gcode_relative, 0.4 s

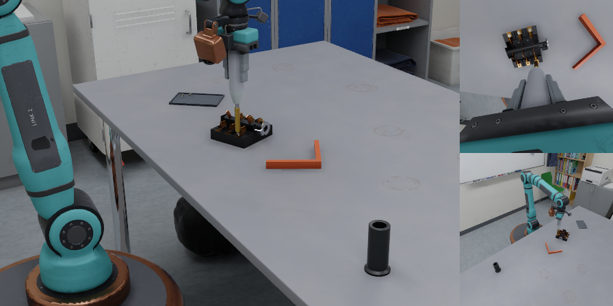R 414 -278 190, 0 0 -100, -18 -98 0, 38. Base. Camera -1161 -1178 764, 79 47 -40, 49 -87 -3

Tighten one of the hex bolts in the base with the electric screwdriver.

G91 G1 X0.5 Y0.3 Z-2.0 A0.0 B0.0 C0.0 S27.8
